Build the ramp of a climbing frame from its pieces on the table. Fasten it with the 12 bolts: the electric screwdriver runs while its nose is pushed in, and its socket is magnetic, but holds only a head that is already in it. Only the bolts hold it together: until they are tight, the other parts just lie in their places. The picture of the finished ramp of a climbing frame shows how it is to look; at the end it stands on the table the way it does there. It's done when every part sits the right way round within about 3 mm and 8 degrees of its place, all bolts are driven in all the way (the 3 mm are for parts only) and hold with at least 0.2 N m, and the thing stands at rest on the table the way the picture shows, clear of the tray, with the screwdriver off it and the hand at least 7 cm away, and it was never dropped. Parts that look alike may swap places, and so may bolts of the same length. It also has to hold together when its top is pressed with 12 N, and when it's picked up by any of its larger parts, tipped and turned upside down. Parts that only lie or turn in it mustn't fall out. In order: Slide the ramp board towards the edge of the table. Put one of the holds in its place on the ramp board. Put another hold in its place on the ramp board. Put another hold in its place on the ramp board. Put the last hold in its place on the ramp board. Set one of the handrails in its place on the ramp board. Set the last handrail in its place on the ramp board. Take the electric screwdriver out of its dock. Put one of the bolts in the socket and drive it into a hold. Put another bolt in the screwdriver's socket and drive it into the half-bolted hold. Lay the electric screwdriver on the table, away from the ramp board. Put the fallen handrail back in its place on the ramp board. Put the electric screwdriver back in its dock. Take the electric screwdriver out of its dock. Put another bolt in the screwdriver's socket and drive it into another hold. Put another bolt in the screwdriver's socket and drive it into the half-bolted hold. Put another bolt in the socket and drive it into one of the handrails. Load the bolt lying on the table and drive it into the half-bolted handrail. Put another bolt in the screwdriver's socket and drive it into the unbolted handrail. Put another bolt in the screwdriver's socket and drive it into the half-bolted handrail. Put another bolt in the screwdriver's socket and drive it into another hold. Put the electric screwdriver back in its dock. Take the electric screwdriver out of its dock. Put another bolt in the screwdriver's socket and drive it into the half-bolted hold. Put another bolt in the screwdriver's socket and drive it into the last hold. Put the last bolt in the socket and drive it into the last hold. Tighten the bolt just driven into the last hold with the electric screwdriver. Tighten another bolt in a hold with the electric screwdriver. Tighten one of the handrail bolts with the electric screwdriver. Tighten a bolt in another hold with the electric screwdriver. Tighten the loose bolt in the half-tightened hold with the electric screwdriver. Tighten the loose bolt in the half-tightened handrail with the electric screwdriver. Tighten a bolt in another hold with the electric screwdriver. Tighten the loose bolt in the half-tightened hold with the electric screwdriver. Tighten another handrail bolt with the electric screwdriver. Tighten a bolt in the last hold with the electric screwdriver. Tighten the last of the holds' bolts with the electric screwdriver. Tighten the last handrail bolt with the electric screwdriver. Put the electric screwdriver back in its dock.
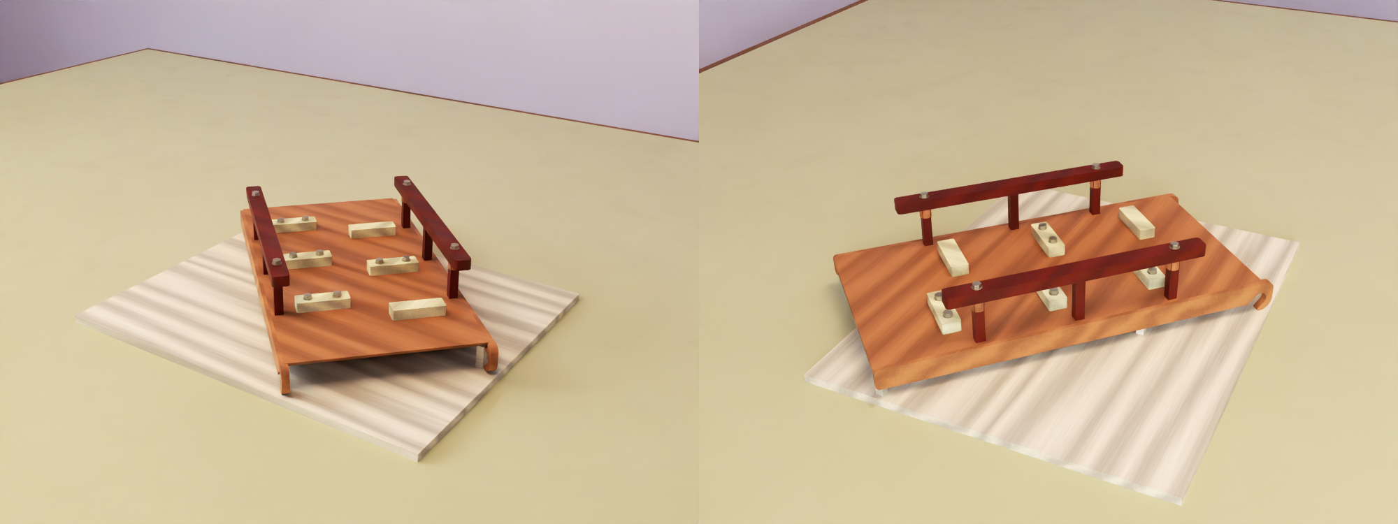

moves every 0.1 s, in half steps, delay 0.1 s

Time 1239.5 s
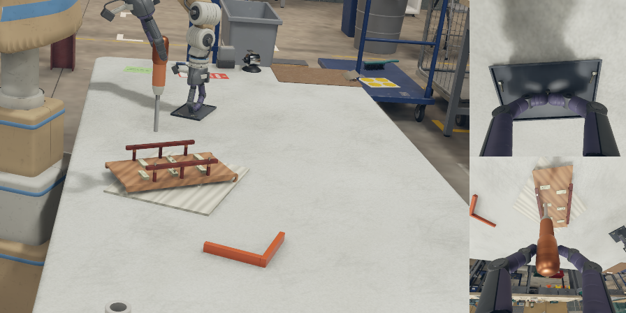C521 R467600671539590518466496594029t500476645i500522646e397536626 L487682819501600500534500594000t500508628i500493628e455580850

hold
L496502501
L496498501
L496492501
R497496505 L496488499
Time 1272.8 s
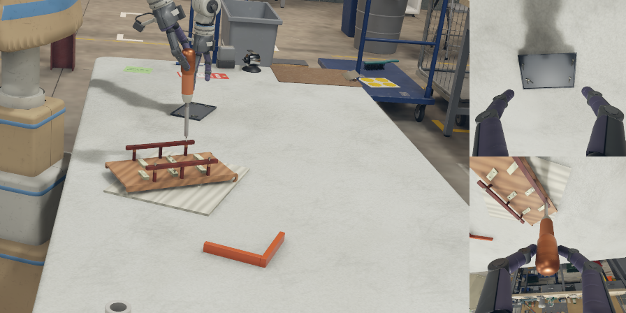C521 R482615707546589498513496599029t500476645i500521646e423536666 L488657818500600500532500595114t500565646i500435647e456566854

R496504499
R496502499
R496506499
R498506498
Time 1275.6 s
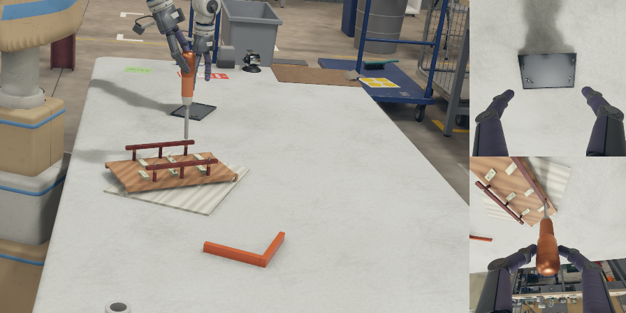C521 R482616708546589498513496599029t500476645i500522646e424537666 L488657818500600500532500595114t500565646i500435647e456566854

hold
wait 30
R496498499
R496494499
R498492498
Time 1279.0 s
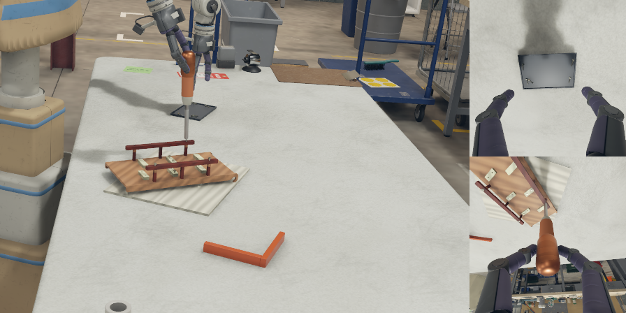C521 R482616708546589498513496599029t500476645i500522646e424537666 L488657818500600500532500595114t500565646i500435647e456566854

hold
hold
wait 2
R498496498
R498498498
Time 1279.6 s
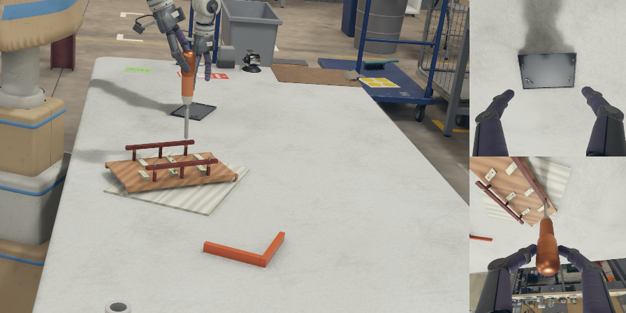C521 R482616708546589498513496599029t500476645i500522646e423537666 L488657818500600500532500595114t500565646i500435647e456566854

R498500498
hold
hold
hold
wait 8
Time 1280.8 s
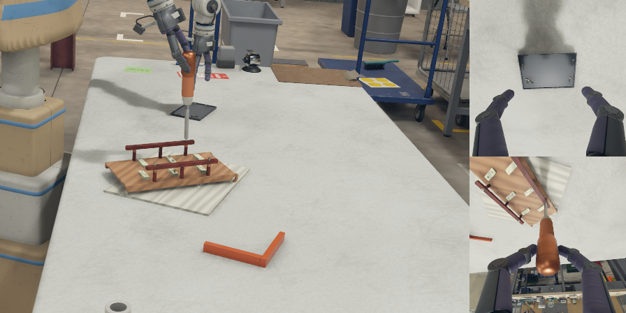C521 R482616708546589498513496599029t500476645i500522646e424537666 L488657818500600500532500595114t500565646i500435647e456566854

hold
hold
hold
hold
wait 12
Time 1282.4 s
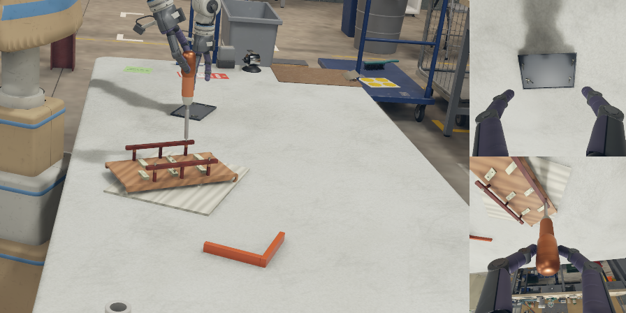C521 R482616708546589498513496599029t500476645i500522646e424537666 L488657818500600500532500595114t500565646i500435647e456566854

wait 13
R496496499
R496494499
R496492499
hold
R498494500
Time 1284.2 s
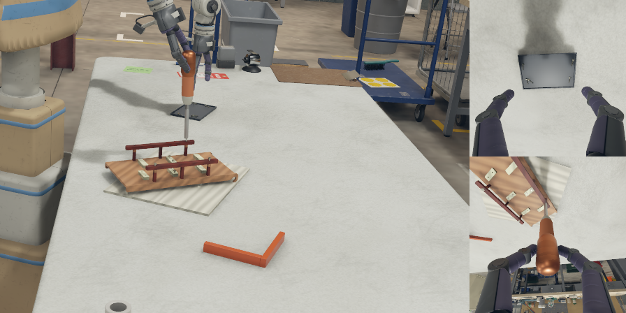C521 R482616708546589498513496599029t500476645i500522646e424537666 L488657818500600500532500595114t500565646i500435647e456566854

hold
R496496499i500466483
R496498499
R496500499
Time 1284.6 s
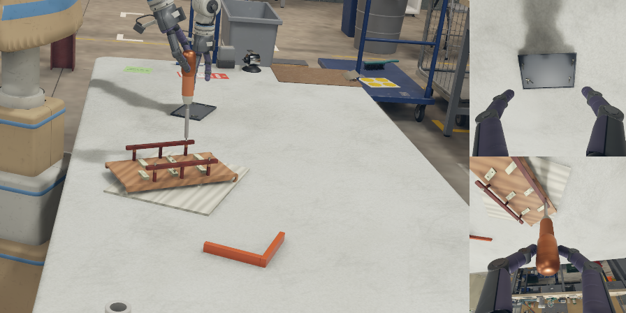C521 R482616708546589498513496599029t500476645i500522646e424537666 L488657818500600500532500595114t500565646i500435647e456566854

R496500499
hold
hold
hold
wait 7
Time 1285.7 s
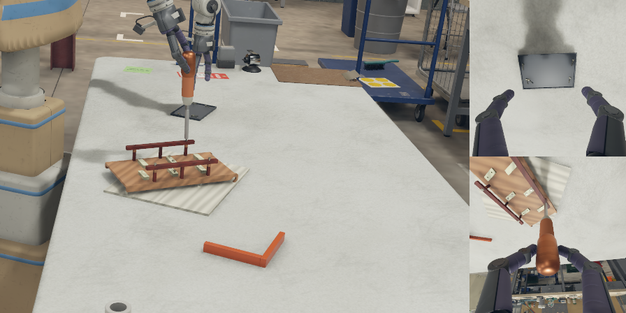C521 R482616708546589498513496599029t500476645i500522646e424537666 L488657818500600500532500595114t500565646i500435647e456566854

hold
hold
hold
hold
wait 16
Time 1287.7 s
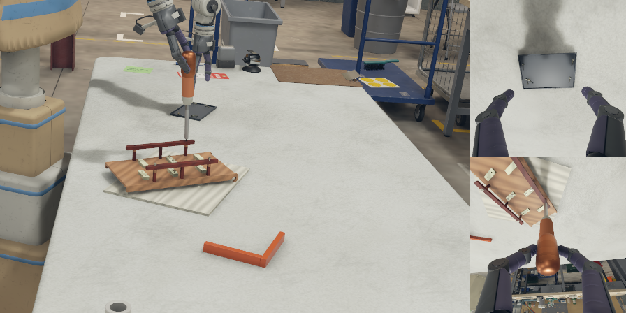C521 R482616708546589498513496599029t500476645i500522646e424537666 L488657818500600500532500595114t500565646i500435647e456566854

hold
hold
hold
hold
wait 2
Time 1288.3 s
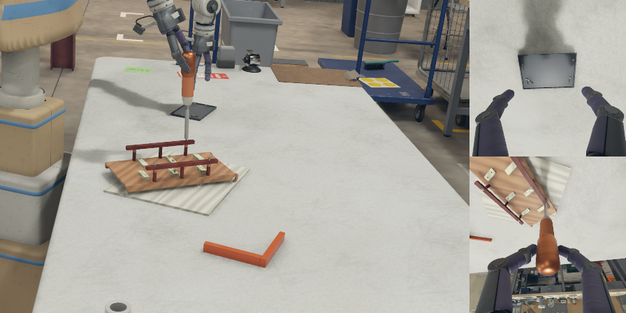C521 R482616708546589498513496599029t500476645i500522646e424537666 L488657818500600500532500595114t500565646i500435647e456566854

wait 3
R498500498
R498504498
R496506499
R496508499
Rt500523491
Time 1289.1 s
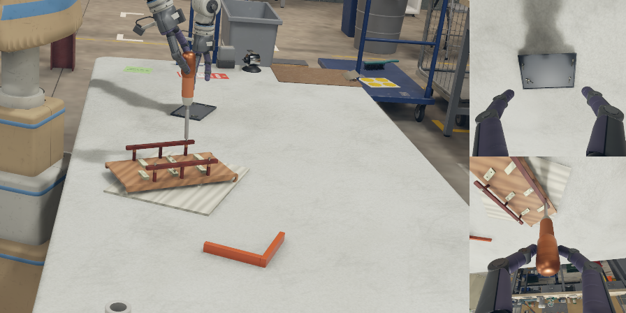C521 R482617708547588498513496599029t500476645i500522646e424538666 L488657818500600500532500595114t500565646i500435647e456566854

R495506497
hold
hold
R498504498
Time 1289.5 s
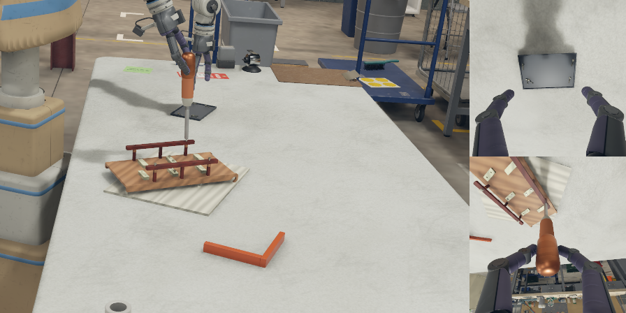C521 R482617708547588498513496599029t500476645i500522646e424538666 L488657818500600500532500595114t500565646i500435647e456566854

hold
hold
R496506499
hold
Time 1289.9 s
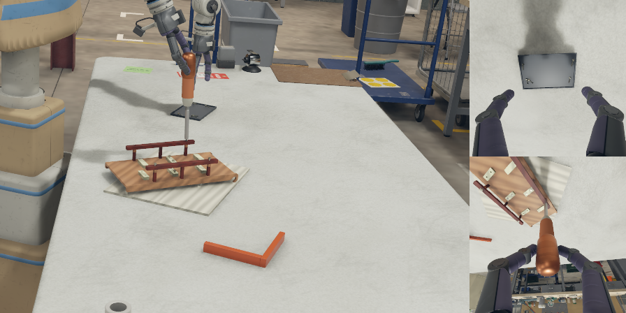C521 R482617708547588498513496599029t500476645i500522646e424538666 L488657818500600500532500595114t500565646i500435647e456566854

hold
hold
hold
hold
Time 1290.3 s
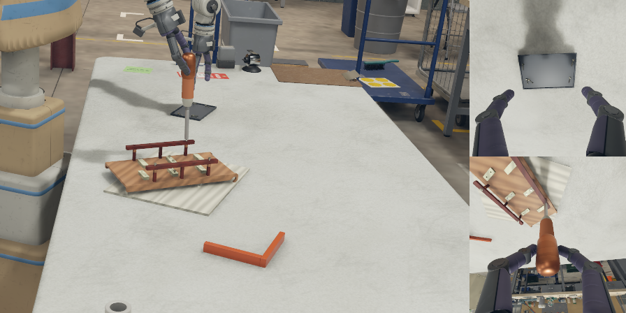C521 R482617708547588498513496599029t500476645i500522646e424538666 L488657818500600500532500595114t500565646i500435647e456566854

hold
hold
hold
hold
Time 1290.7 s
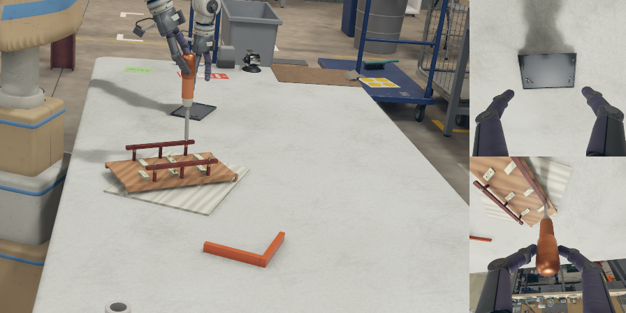C521 R482617708547588498513496599029t500476645i500522646e424538666 L488657818500600500532500595114t500565646i500435647e456566854

hold
R498502498
R498496498
hold
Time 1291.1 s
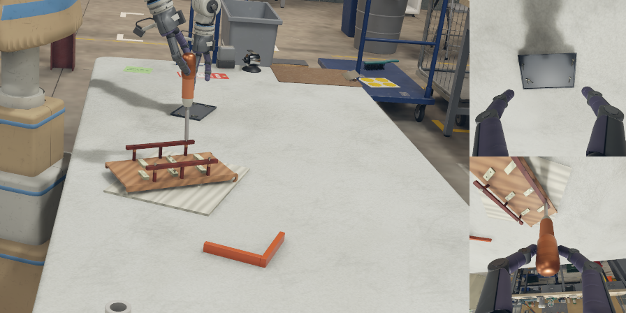C521 R482617708547588498513496599029t500476645i500522646e424538666 L488657818500600500532500595114t500565646i500435647e456566854

R496498499
hold
hold
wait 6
R496482499
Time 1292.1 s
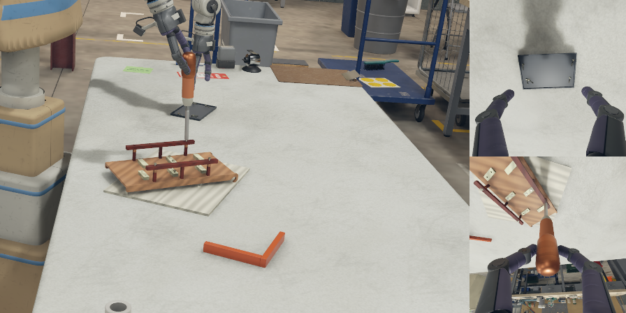C521 R482617708546589498513496599029t500476645i500522646e424538666 L488657818500600500532500595114t500565646i500435647e456566854

R496454501
R498446500
hold
R496490499
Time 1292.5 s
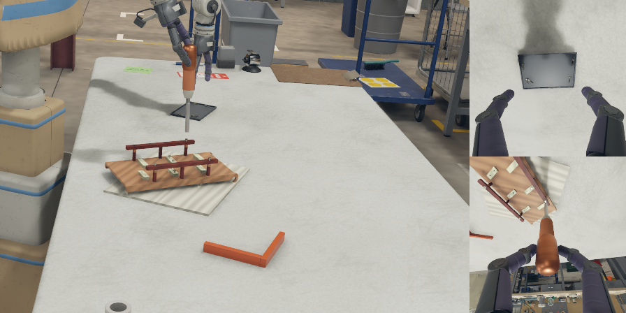C521 R482612708546589498513496599029t500476645i500522646e423534666 L488657818500600500532500595114t500565646i500435647e456566854

hold
hold
hold
hold
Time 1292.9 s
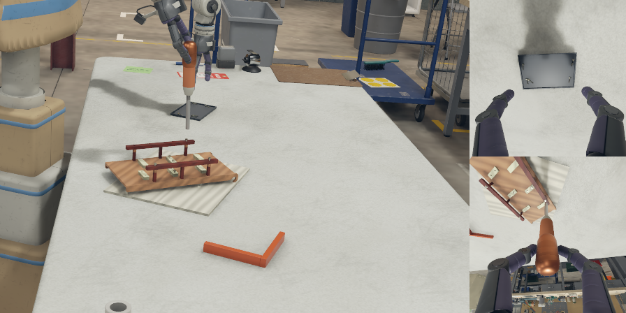C521 R482610708546589498513496599029t500476645i500522646e422534666 L488657818500600500532500595114t500565646i500435647e456566854

hold
hold
hold
hold
hold
hold
hold
hold
Ri500466484
hold
hold
hold
hold
hold
hold
hold
hold
hold
hold
hold
hold
hold
hold
hold
hold
hold
hold
hold
hold
hold
hold
hold
hold
hold
hold
Rt500524490
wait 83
Lt500499500i500501500
L496498499t500487500i500511500
L495500497500496500500
